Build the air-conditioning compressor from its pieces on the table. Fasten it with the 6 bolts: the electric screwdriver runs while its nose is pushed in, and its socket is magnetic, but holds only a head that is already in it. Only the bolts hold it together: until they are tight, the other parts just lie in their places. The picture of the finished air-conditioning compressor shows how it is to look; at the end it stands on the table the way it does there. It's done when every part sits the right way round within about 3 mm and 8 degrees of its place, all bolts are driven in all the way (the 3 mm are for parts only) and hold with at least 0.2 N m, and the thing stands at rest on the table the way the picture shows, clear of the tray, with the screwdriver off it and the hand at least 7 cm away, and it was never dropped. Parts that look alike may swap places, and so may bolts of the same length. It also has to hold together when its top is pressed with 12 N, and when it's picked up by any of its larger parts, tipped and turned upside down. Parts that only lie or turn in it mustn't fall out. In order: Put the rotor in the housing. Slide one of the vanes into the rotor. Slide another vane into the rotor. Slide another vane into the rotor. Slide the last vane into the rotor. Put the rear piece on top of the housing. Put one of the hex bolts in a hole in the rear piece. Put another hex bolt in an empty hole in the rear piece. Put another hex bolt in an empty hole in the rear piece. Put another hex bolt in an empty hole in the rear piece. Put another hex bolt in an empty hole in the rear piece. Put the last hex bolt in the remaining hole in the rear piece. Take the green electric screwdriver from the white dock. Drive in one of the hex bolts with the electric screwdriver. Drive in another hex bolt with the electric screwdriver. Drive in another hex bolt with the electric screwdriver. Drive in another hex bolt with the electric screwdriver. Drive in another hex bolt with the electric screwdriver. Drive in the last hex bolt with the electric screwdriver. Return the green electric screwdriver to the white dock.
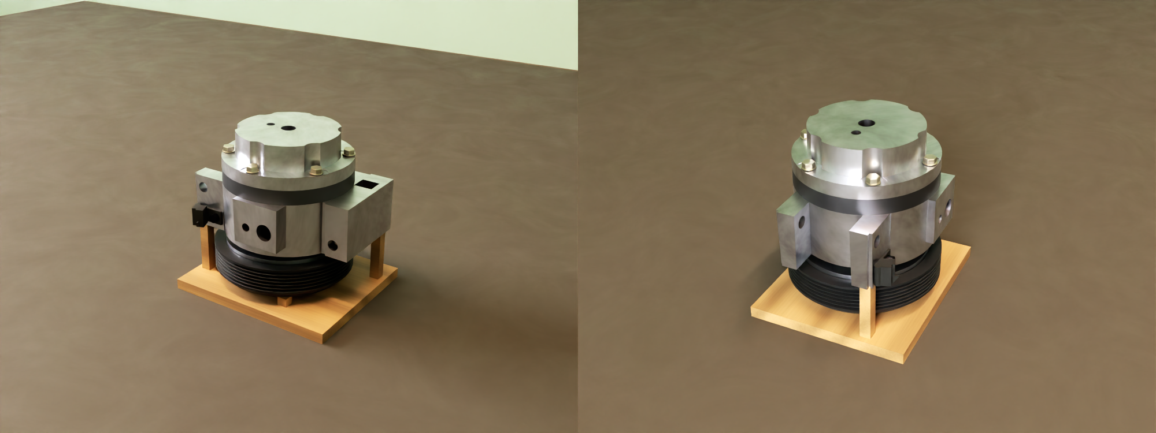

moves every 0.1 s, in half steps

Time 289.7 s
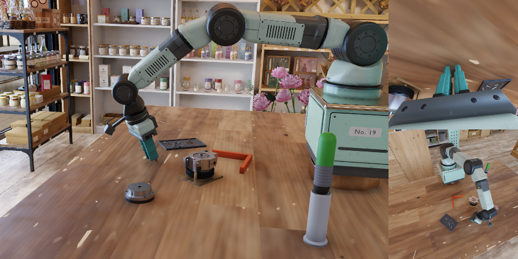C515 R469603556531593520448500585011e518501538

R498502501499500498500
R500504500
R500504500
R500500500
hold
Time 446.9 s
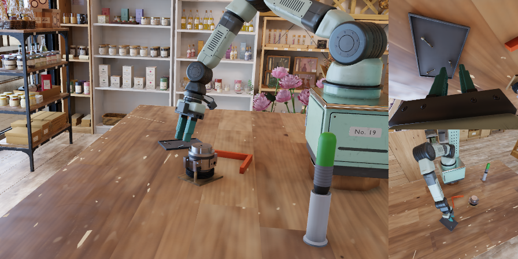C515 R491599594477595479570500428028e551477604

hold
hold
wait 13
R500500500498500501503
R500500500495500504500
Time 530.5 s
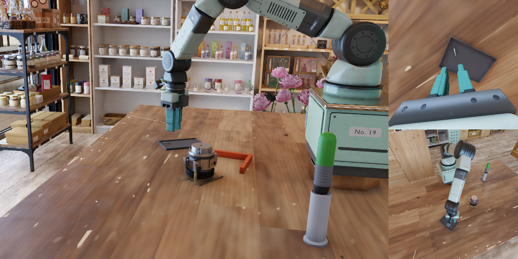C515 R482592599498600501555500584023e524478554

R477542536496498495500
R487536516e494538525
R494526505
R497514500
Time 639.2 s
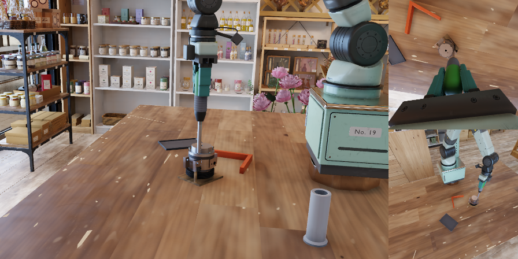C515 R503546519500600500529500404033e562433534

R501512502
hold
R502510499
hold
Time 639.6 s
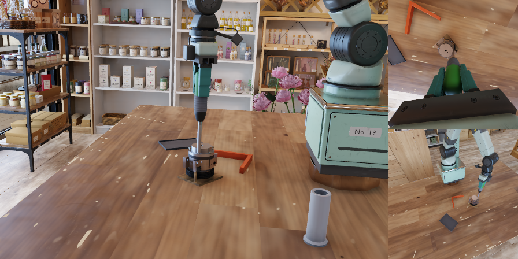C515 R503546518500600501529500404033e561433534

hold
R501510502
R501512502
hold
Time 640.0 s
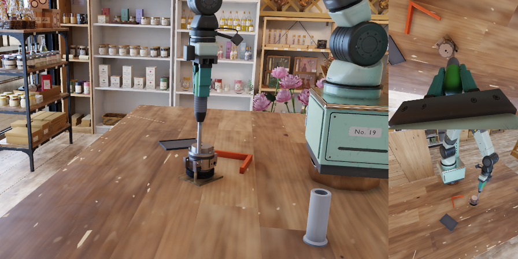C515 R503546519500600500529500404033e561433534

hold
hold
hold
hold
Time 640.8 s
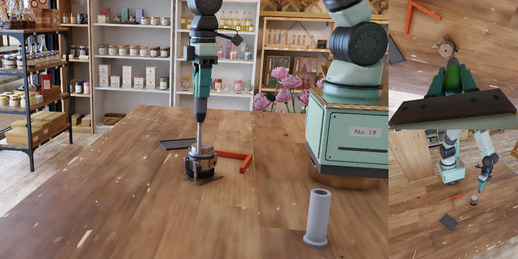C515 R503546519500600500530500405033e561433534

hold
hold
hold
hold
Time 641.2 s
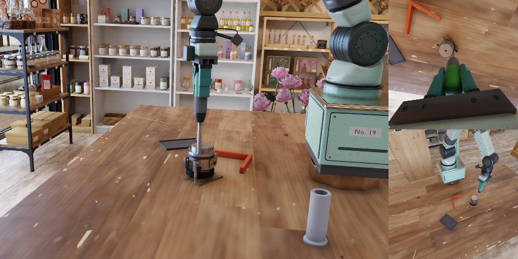C515 R503546519500600500529500404033e561433534

hold
hold
hold
hold
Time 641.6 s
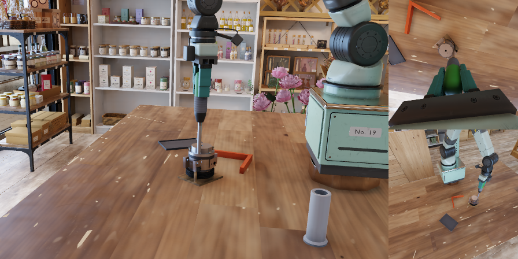C515 R503546519500600500529500404033e561433534

hold
hold
hold
hold
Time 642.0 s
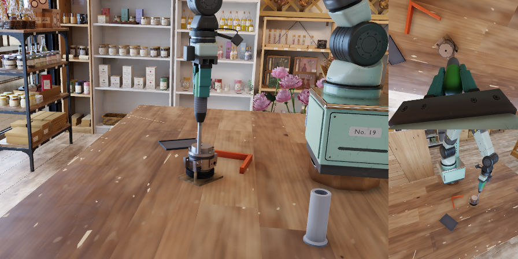C515 R503546519500600500529500404033e561433534

hold
hold
hold
hold
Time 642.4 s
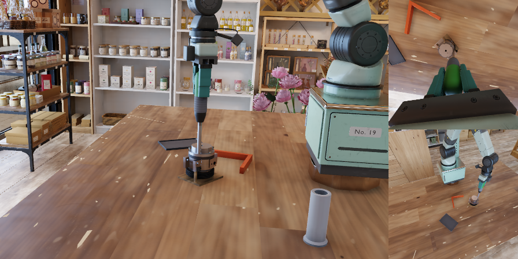C515 R503546519500600500529500404033e561433534

hold
hold
hold
hold
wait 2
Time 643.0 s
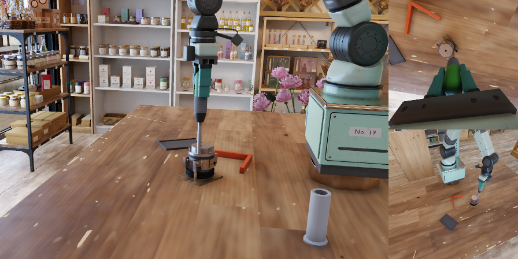C515 R503546519500600500529500404033e561433534

hold
hold
hold
hold
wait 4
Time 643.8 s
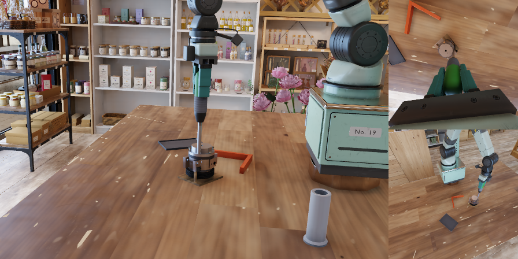C515 R503546519500600500529500404033e561433534

hold
hold
hold
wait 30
R502504499
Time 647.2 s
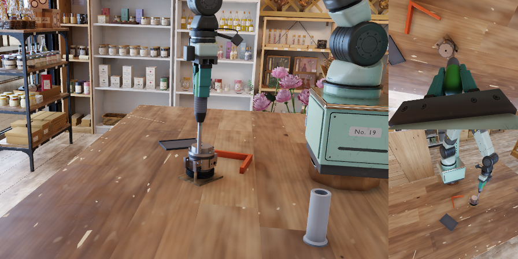C515 R503546519500600500529500404033e561433534

R502492499
R501476502
R498460501
R500454513
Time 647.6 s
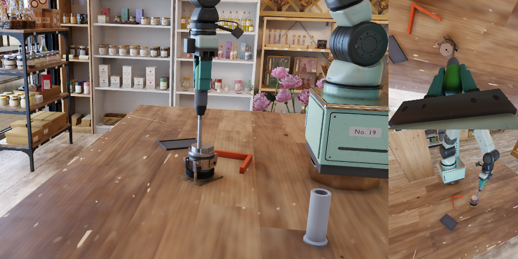C515 R503540519500600500529500404033e564431535

R510472538
R517492558
R519502564
R516504553
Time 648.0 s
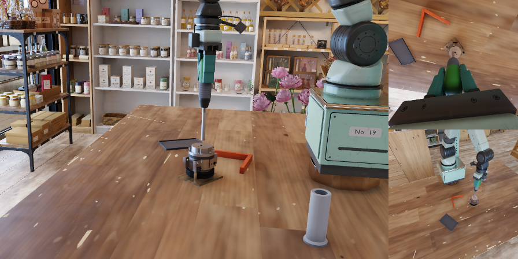C515 R506539530500600500529500404033e568429539

R511510540
R504510525
R501506512
hold
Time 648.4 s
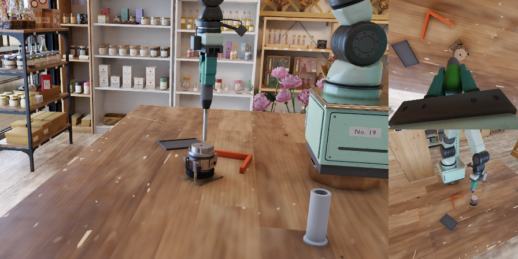C515 R507541535500600500529500404033e568429541

hold
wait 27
R500500500
R498502501
R498504501
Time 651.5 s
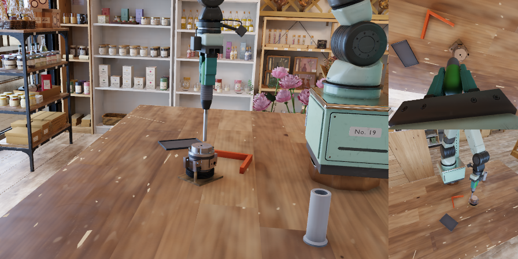C515 R507541535500600500529500404033e568429541

R497504502
R497504500
R499502498
R500502497
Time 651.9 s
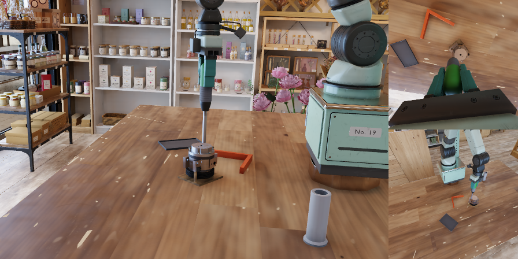C515 R507543535500600500529500404033e567429541

R500504497
R499504498
R500502500
R500498500
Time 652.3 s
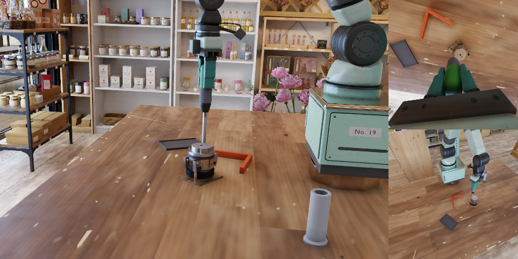C515 R507543534500600500529500404033e567430541

hold
hold
hold
hold
hold
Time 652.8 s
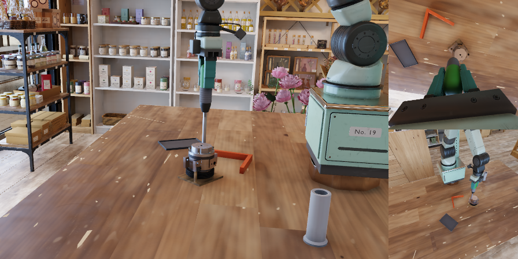C515 R507543534500600500529500404033e567429541

hold
hold
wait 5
R501502502
R503508500
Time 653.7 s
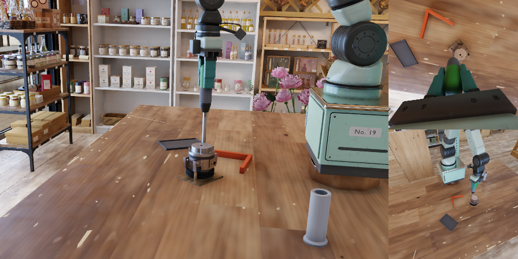C515 R507543534500600500529500404033e567429541

R503512500
hold
R500508500
R500508500
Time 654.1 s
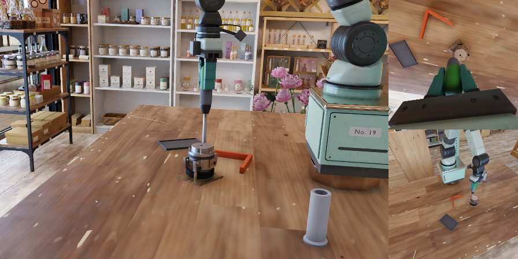C515 R507544534500600500529500404033e566430541

R500508500
R500508500
R500510500
hold
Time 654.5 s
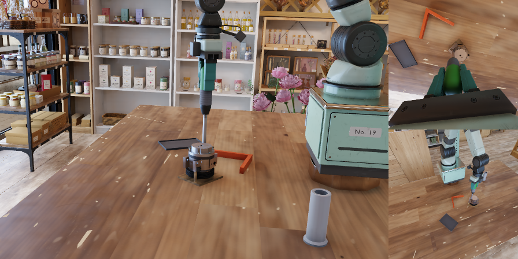C515 R507545534500600500529500404033e566430541

R501508502
R501510502
hold
hold
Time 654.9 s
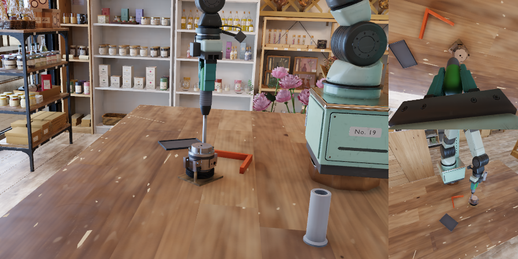C515 R507545534500600500529500404033e566430541

R502510499
hold
R500510500
hold
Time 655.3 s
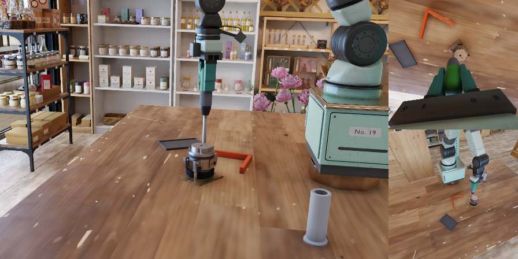C515 R507545534500600500529500404033e565430541

R501510502
hold
R500512500
hold
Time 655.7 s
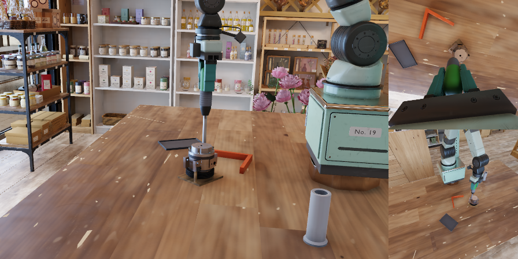C515 R507545534500600500529500404033e565430541

hold
R503510500
hold
hold
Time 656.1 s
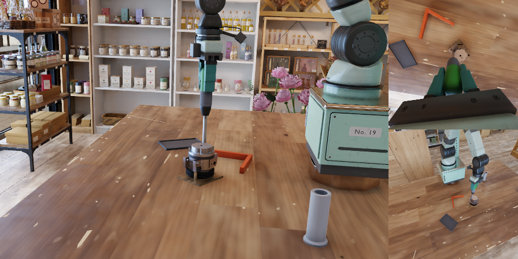C515 R507546534500600500529500404033e565430541

R500510500
hold
R500512500
hold
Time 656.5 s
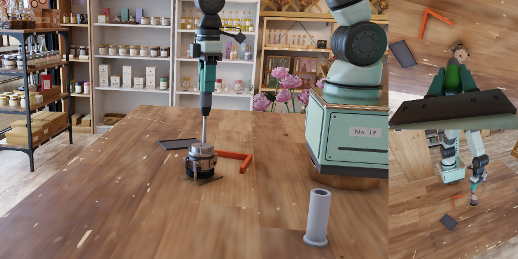C515 R507546534500600500529500404033e565430541

hold
R501510502
hold
hold
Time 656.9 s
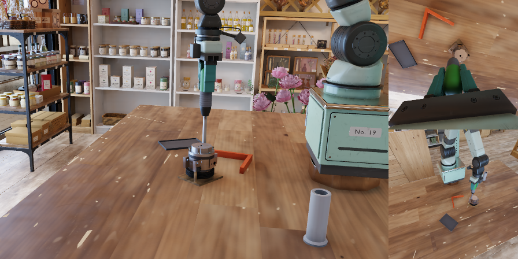C515 R507546534500600500529500404033e565430541

R502510499
hold
R500512500
hold
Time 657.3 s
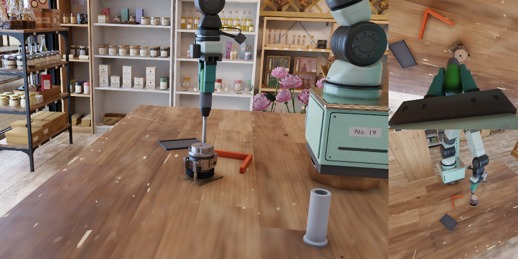C515 R507546534500600500529500404033e565430541

R501510502
hold
hold
R502510499
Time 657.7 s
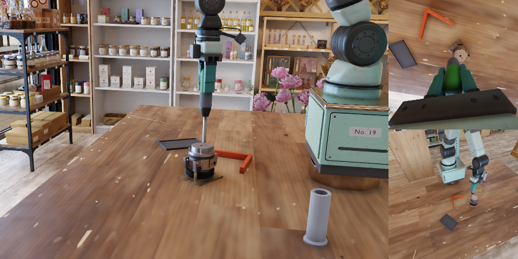C515 R507546534500600500529500404033e565430541

hold
R500512500
hold
R501510502
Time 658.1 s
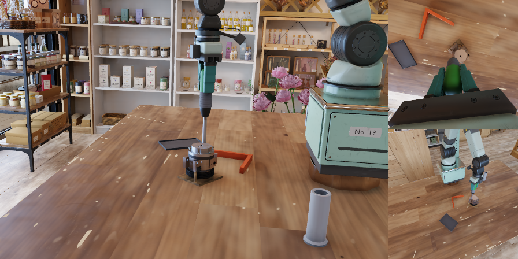C515 R507546534500600500529500404033e565431541

hold
hold
hold
hold
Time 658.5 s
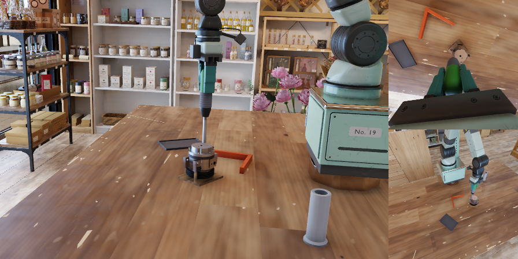C515 R507546534500600500529500404033e565430541

hold
hold
hold
hold
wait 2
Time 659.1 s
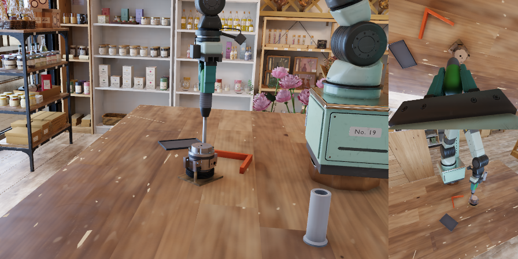C515 R507546534500600500529500404033e565430541

hold
R500500500
R500486500
R502472499
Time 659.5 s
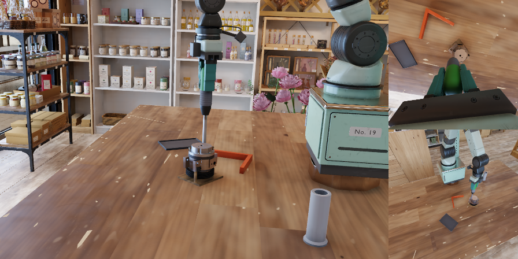C515 R507545534500600500529500404033e566430541

R502460499
R489464486
R471480472
R460494463
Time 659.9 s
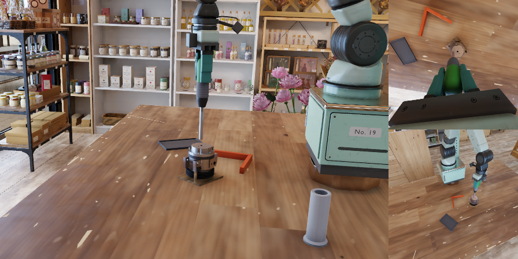C515 R503539530500600500529500404033e567429540

R460500463
R468504469
R477510477
R489510489
